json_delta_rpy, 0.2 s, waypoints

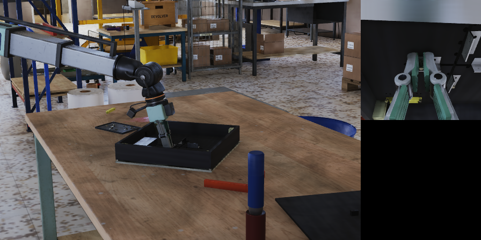R 666 -570 43, 19 -12 -97, 61 79 2, 6. Base. Camera 25 -2271 583, 36 90 -25, 92 -38 -2

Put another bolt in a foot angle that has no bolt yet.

{"arm": {"position": {"x": 0.0, "y": 0.0, "z": -2.5}, "grip": 0.00}}
